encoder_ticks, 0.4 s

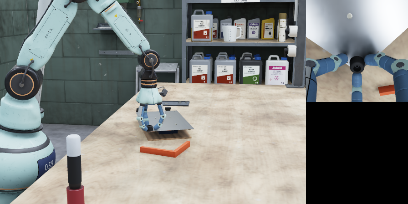R joints -18 16 116 -6 37 83, 382 133 815, 0 -1 -100, 51 -86 1, 32, tips 0 -26 145, 20 12 144, -19 11 145. Torso joints 155. Base. Camera 685 -1395 1244, -18 96 -21, 98 18 -1
1840,2229,3371,1983,2473,2988,32,0,-26,145,20,12,144,-19,11,145,155,0,0,2048

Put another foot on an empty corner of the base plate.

1837,2205,3362,1988,2507,2985,44,0,-30,146,26,15,147,-26,15,147,155,0,0,2048
